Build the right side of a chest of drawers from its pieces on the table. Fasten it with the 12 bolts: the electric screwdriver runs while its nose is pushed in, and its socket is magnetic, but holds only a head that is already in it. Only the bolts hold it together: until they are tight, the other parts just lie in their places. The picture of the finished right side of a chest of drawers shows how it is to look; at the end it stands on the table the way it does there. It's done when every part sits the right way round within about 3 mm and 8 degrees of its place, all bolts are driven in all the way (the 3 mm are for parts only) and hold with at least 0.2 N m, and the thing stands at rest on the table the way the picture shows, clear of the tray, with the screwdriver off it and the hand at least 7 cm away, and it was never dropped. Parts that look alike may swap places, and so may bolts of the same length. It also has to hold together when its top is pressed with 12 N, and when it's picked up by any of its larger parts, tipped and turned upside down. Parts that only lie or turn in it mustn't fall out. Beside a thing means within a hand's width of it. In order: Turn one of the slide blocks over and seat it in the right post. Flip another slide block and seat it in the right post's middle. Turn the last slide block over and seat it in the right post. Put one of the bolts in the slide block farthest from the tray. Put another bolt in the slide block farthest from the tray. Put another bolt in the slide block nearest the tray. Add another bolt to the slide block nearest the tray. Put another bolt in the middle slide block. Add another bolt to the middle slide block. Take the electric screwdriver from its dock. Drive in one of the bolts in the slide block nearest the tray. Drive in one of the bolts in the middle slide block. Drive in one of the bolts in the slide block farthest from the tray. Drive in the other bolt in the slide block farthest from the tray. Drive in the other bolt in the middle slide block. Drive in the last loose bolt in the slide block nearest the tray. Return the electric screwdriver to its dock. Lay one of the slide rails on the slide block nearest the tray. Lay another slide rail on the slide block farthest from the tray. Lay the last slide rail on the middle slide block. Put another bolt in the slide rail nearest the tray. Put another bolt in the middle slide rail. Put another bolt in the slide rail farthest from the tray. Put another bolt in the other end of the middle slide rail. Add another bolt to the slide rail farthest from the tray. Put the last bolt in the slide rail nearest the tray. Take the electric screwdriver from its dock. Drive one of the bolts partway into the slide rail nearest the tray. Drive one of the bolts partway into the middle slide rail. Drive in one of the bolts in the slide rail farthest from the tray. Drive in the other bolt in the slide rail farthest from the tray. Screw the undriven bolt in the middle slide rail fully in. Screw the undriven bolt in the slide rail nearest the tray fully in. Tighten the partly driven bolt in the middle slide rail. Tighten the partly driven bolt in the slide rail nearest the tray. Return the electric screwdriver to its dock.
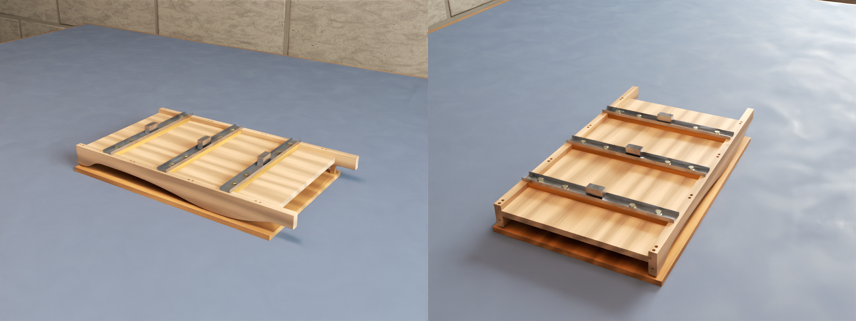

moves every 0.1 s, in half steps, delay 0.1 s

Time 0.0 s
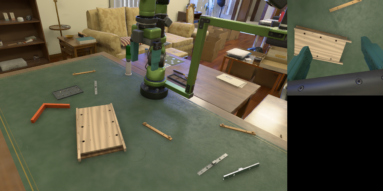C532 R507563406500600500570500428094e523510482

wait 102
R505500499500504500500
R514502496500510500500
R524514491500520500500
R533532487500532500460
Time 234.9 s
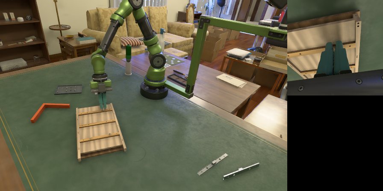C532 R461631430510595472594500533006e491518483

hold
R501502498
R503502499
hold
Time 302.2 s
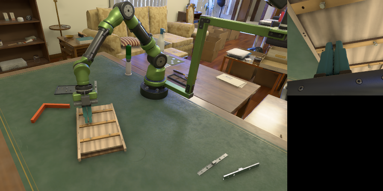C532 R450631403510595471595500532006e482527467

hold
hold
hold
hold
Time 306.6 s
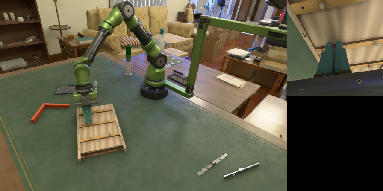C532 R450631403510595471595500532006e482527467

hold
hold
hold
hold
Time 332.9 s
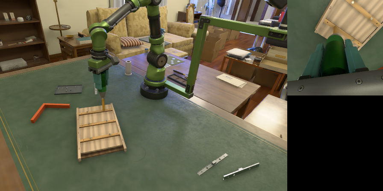C532 R462599428500600500457500410038e511512479

R503508499503502499500
R503506495507502500500
R503502488512500500500
R503504483516500500500
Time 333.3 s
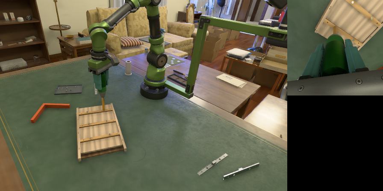C532 R462599426499600503456502410038e511512479

R504506481519500499500
R504508477521500500500
R504508474523500500500
R504508474523500500500
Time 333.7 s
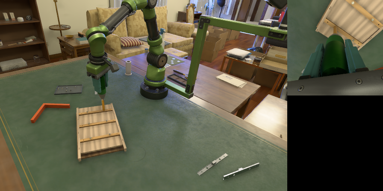C532 R462599421498598518456515412038e506514472

R504510474523500500500
R504512474523500500500
R504512477523502500500
R503510479522502499500
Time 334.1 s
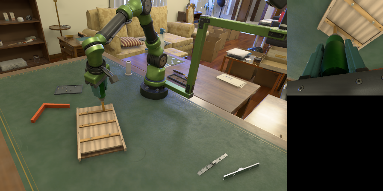C532 R463601415497593536456531416038e500520461

R502508480517502498500
R503500488512500500500
R502488492
R502476492496502500500
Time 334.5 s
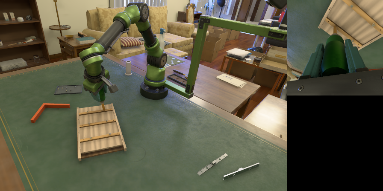C532 R463601412497589546456540420038e498526452

R503468488484502500500
R506468482469502498500
R509472480457500498500
R509480480453500498500
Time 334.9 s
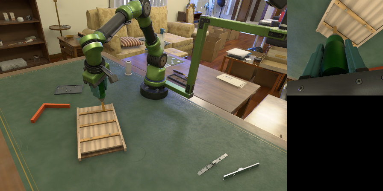C532 R464595409498595530455526415038e499522457

R507488483457500498500
R504494489469498498500
R504496493482498499500
hold
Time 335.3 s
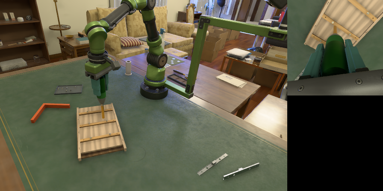C532 R466594406499600502456502410038e504516468

hold
R500498500500500500500
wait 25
R506502501
R511504504
R515508506
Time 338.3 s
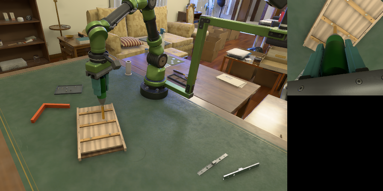C532 R466594406499600501456500410038e505515469

R515510506
R511508504
R505508503
R502506501
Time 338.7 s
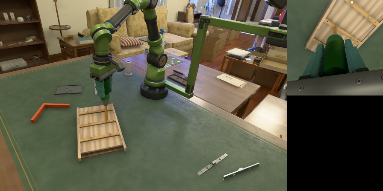C532 R469596407499600501456500410038e507514471

R500506500
R500508500
R502510501
R502512501
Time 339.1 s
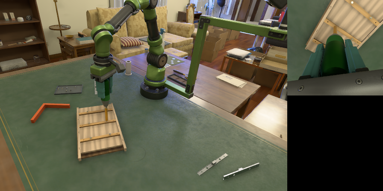C532 R469597407499600501456500410038e507514470

R501512503
R501510503499500497500
R502510501
R502510501
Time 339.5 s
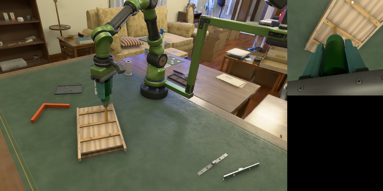C532 R469598407499600500456500410038e507514470

hold
hold
R502510501
hold
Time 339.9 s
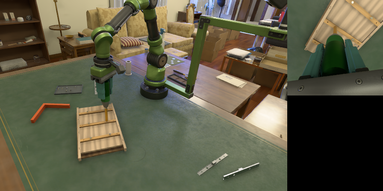C532 R469598407499600500456500410038e507515470

hold
hold
R502510501
hold
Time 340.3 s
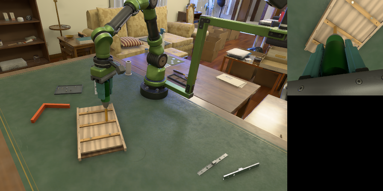C532 R469599407499600500456500410038e506515470

hold
hold
hold
hold
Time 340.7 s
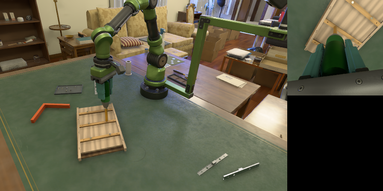C532 R469599407499600500456500410038e506515470

hold
hold
hold
hold
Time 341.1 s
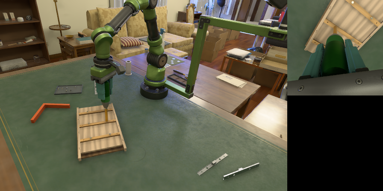C532 R469599407499600500456500410038e506515470

hold
hold
hold
R502508501
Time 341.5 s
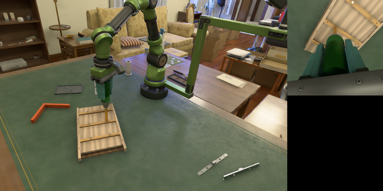C532 R469599407499600500456500410038e506515470

hold
R501510503
hold
R502510501
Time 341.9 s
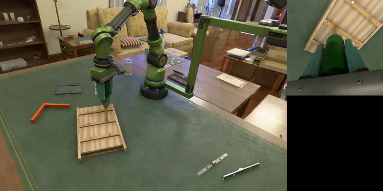C532 R469599407499600500456500410038e506515470

R502510501
hold
hold
R502510501
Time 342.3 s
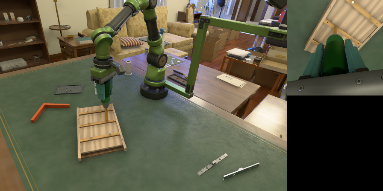C532 R469599407499600500456500410038e506515470

hold
hold
hold
hold
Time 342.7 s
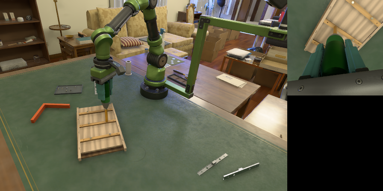C532 R469600407499600500456500410038e506515470

hold
hold
hold
hold
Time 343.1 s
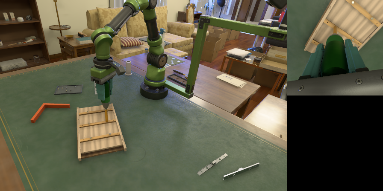C532 R469600407499600500456500410038e506515470

hold
hold
hold
hold
